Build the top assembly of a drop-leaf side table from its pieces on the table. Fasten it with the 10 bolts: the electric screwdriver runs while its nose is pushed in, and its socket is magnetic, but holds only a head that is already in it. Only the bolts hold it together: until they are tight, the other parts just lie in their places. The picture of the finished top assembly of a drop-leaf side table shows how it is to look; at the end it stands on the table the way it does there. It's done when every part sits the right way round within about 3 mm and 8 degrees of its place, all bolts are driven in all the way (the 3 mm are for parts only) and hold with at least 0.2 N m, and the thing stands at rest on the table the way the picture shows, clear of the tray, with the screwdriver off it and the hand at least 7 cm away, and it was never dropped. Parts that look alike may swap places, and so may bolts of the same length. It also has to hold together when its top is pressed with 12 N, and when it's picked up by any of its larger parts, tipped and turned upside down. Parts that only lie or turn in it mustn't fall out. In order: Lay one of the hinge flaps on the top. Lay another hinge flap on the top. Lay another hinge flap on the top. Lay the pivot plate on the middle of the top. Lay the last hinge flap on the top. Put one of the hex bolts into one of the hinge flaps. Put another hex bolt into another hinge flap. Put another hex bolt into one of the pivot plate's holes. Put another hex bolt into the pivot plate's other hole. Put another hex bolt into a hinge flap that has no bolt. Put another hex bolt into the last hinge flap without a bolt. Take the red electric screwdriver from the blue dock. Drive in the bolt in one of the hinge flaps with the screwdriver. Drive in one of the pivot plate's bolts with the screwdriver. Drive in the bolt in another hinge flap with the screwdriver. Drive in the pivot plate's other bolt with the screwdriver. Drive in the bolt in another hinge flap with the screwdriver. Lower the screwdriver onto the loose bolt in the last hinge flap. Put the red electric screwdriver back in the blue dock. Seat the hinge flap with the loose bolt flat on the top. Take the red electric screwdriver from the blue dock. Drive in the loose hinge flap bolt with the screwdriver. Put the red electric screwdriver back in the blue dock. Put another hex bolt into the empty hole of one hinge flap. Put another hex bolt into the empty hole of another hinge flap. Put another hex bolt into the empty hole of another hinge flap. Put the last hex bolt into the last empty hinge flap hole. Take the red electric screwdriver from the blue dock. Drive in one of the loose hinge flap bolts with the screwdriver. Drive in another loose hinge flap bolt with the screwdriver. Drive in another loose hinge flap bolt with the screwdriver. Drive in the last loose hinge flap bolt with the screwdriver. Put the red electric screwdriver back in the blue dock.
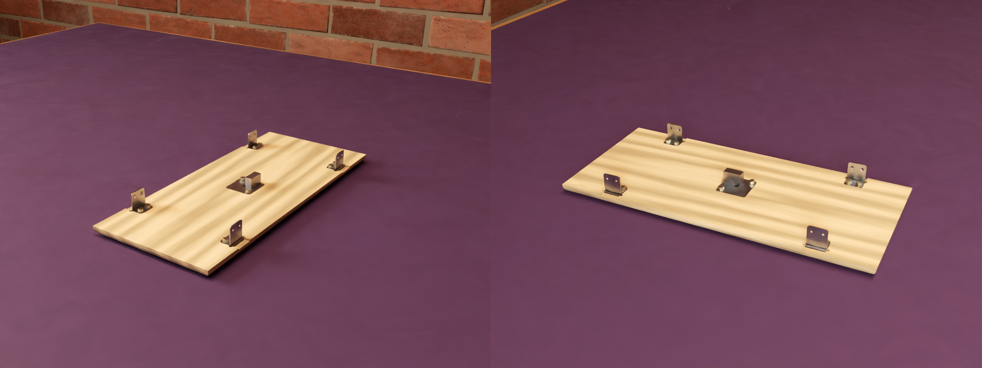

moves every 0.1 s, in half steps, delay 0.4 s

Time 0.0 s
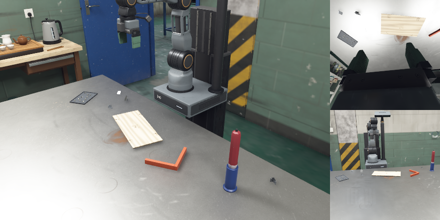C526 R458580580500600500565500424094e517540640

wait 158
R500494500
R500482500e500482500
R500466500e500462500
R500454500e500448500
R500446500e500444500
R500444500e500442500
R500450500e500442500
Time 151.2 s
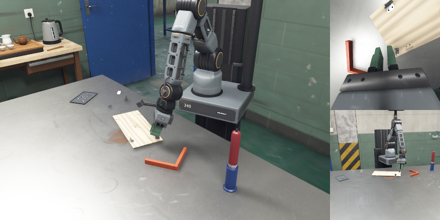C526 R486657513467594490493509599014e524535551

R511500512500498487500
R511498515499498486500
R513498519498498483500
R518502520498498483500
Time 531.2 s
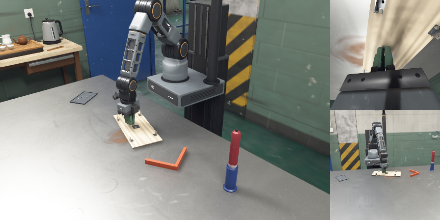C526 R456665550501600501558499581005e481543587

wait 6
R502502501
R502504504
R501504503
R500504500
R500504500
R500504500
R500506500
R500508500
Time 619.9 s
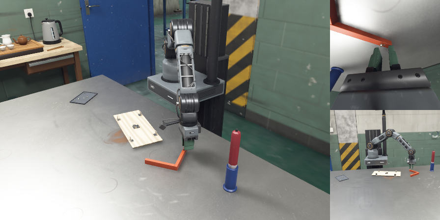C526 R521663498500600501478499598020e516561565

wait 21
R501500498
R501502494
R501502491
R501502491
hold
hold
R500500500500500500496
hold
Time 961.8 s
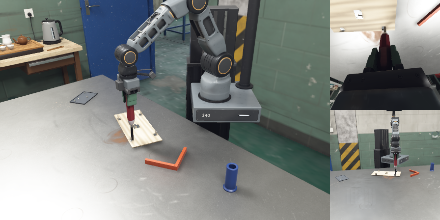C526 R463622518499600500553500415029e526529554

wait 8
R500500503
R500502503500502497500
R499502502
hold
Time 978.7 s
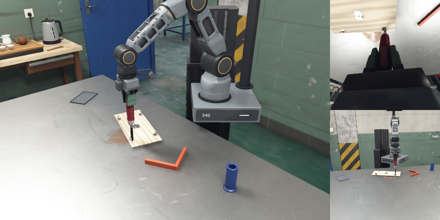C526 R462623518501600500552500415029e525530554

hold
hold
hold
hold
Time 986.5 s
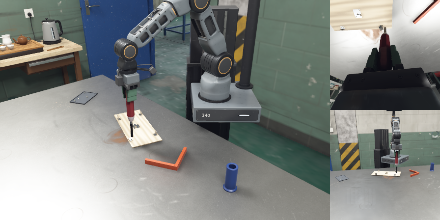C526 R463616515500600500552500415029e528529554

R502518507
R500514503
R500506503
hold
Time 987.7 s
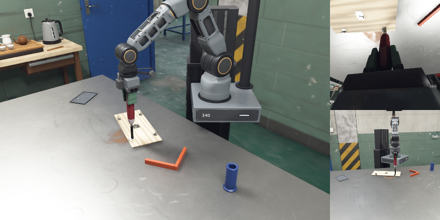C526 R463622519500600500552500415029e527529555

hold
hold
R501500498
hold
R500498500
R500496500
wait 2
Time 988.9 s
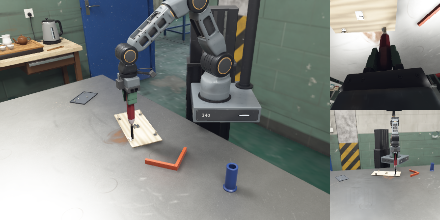C526 R463622519500600500552500415029e527529555

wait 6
R500500497
R498506496
R497508495
R497506495
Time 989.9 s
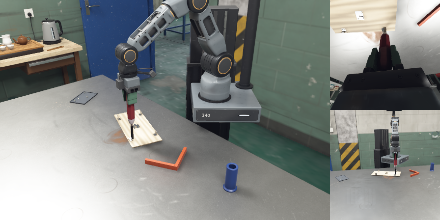C526 R463622519500600500552500415029e527529555

hold
R500502497
R503502497
R504502498
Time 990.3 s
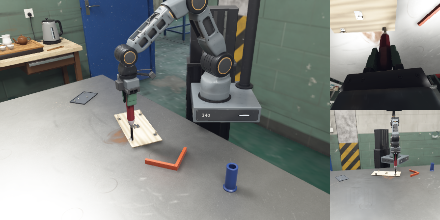C526 R462623518500600501552500415029e526530554

R503502500
R502502501
R500502503
R500502503
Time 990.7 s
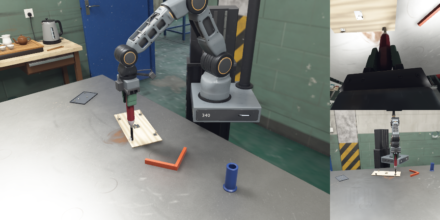C526 R463623518500600501552501415029e526530554

R497502503
R497500500
R496500499
R497502497
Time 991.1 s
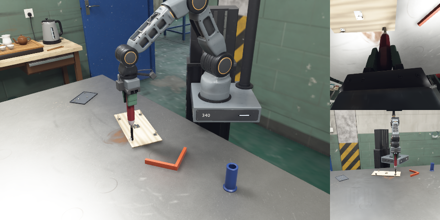C526 R463623518500600500552500415029e526529554

R500502497
R501502498
R503502500
R502502501
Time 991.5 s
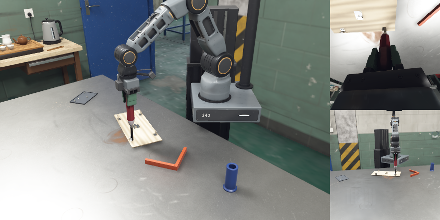C526 R462623518500600500552500415029e526530554

R500502500
hold
hold
R500504500
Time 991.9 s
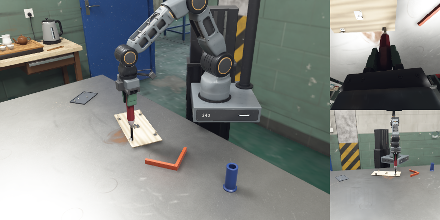C526 R463623518500600500552500415029e526529554

R501504498
hold
hold
hold
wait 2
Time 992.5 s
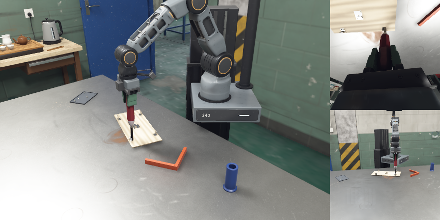C526 R463623518500600500552500415029e526530554

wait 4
R500502500
hold
R499502502
R497502500
R498502499
R501504498
R504504498
R506504500
R504504501
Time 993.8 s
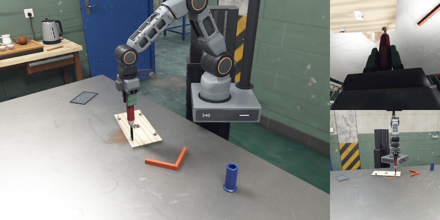C526 R462623518500600500552500415029e526530554

R502502504
hold
R497502503
hold
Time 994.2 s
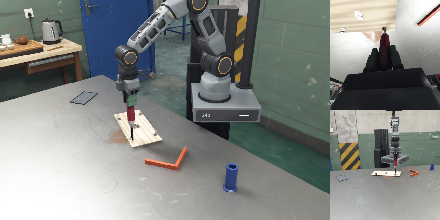C526 R463623518499600500552501415029e526529554

R497502500
R497502497
hold
R500502497
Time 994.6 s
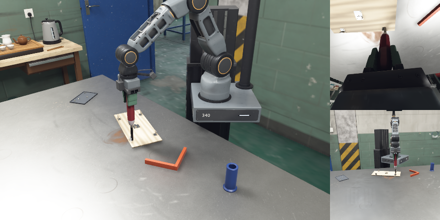C526 R463623518500600499552500415029e526529554

R503502500
R502500501
R500500500
hold
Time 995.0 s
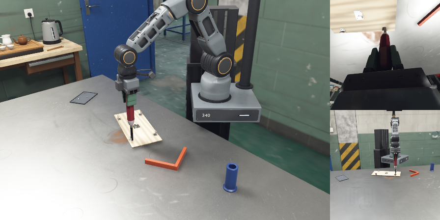C526 R462623518500600500552500415029e526530554

R501502498
hold
R500504500
hold
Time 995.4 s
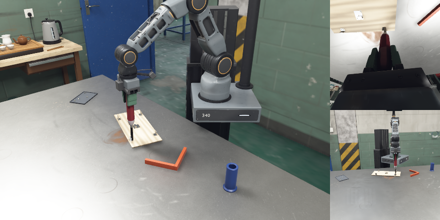C526 R462623518500600500552500415029e526530554

R500504500
hold
hold
hold
hold
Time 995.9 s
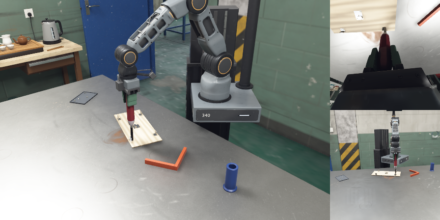C526 R463623518500600500552500415029e526530554

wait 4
R500502500
R500500500
R501500498
R503500500
hold
R500500503
hold
R497502503500500500500
R496502502
R496502499
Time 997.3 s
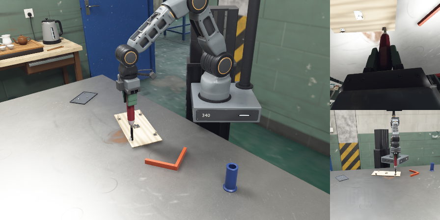C526 R463623518499600500552500415029e526529554

R497502497
R498500496
R501500496
R503502497
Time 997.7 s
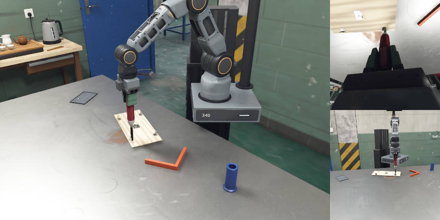C526 R462623518500600499552499415029e526530554

hold
R502500501
hold
R499500502
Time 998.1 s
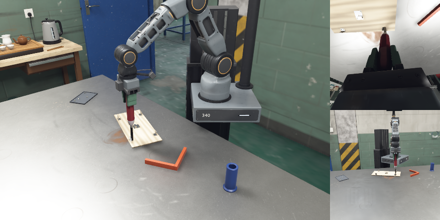C526 R463623518500600500552501415029e526530554

R496502502
hold
R500502500
R501504498
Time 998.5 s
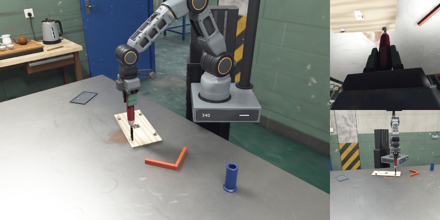C526 R463623518499600500552500415029e526529554

hold
R500506500
hold
hold
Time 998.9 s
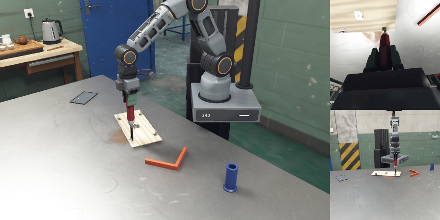C526 R463623518500600500552500415029e526529554

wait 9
R498502499
hold
R498502499
R501502498
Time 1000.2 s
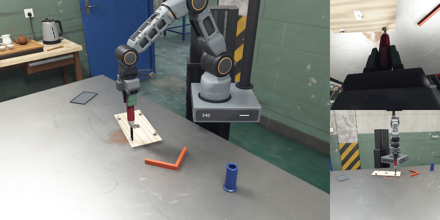C526 R463623518500600500552500415029e526529554

R503504500
R502504501
R500502503
R499502504
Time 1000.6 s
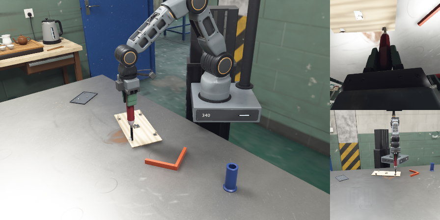C526 R463623518500600500552500415029e526530554

R497502503
R496502502
R494502500
R494502498
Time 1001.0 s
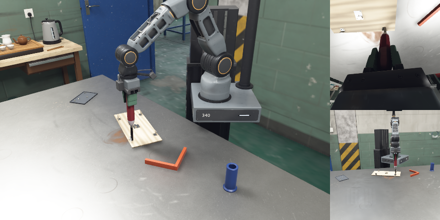C526 R463623518499600499552500415029e526529554

R497502495
hold
R503502497
R503502500
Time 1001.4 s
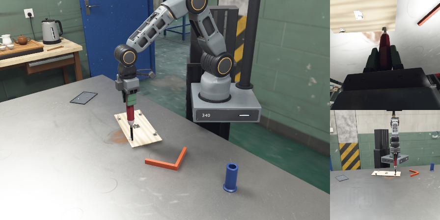C526 R462623518501600499552499415029e525530554

R500500503
hold
hold
R501502498
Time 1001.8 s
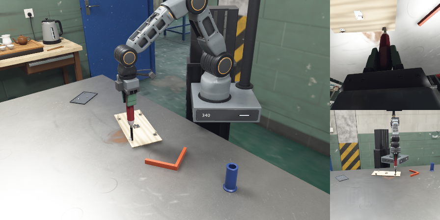C526 R463623518500600500552500415029e526530554

hold
R500504500
hold
R498504499
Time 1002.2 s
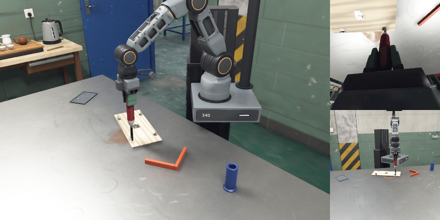C526 R463623518500600500552500415029e526529554

hold
hold
hold
hold
hold
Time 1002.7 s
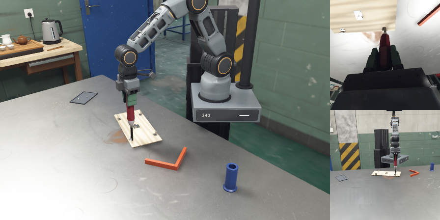C526 R462623518500600500552500415029e526530554

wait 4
R500502500
hold
R499500502
R496502502
R497502500
R500502497
R501502496
R503504497
hold
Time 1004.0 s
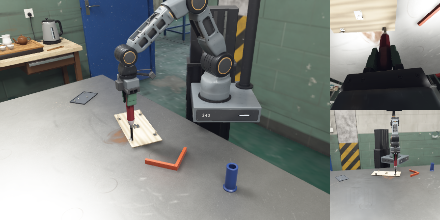C526 R462623518500600500552499415029e526530554

R503504500
R503504503
R502504504
R499504504
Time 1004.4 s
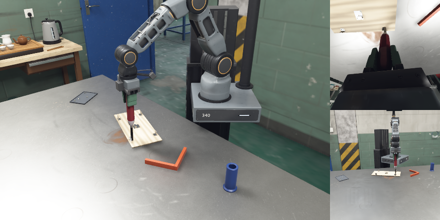C526 R463623518499600500552501415029e526530554

R497502503
R496502502
R497502500
R498502499
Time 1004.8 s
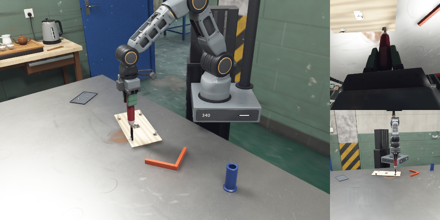C526 R463623519499600499552500415029e526529554

R501500498
hold
hold
R498502499
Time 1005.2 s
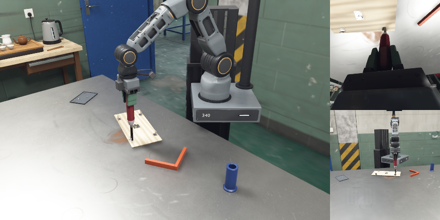C526 R462623519500600499552499415029e526530554

R500502497
hold
R501504498
hold
hold
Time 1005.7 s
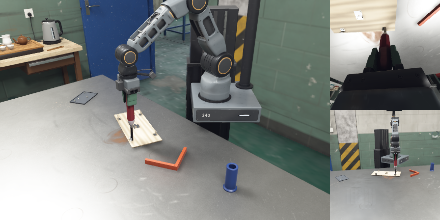C526 R462623518500600500552500415029e526529554

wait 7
R500502500
R500496500
R498488499
R498476496
R500466494
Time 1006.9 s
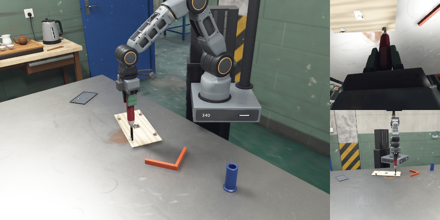C526 R463623518499600500552500415029e526529554

R500472487
R503482481501500498500
R503492487
R501496496
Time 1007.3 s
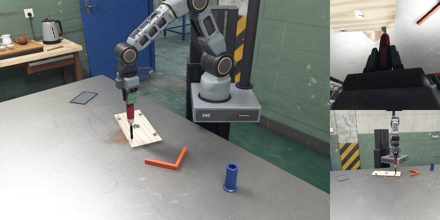C526 R462619518500600500552500415029e527529555

hold
hold
hold
hold
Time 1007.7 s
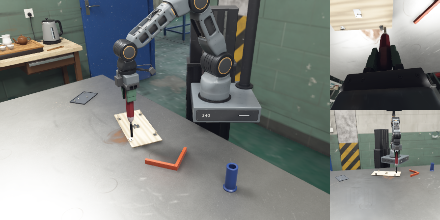C526 R463617515500600500552500415029e528529554

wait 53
R499500504
R498506512
R497510516
R497514516
R499516507
R502514501
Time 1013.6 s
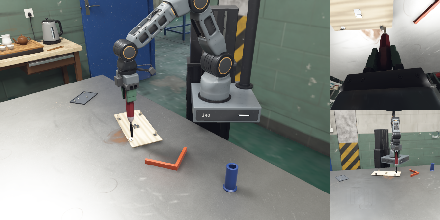C526 R463618516500600500552500415029e527529554

R502508501
R500504503
hold
hold
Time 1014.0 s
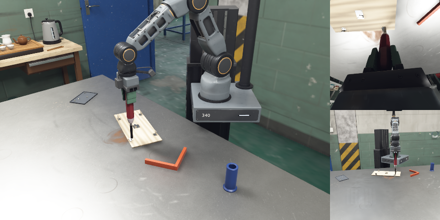C526 R462621518500600500552500415029e527529554

hold
hold
hold
hold
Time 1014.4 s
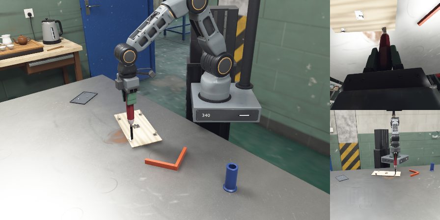C526 R462622518500600500552500415029e526529554

hold
hold
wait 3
R500500497
hold
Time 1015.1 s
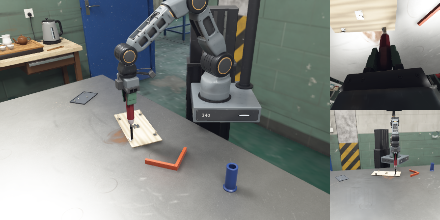C526 R462622518500600500552500415029e526529554

R498502499
R500504500
R500498500
hold
hold
